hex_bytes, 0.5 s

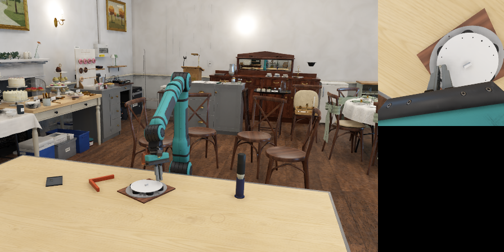R -136 618 1506, 12 98 -18, -86 1 -51, 6. Base. Camera 671, 0 23 97, 100 -2 0

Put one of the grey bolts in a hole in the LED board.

7F67FF81C800800800FFF800800800
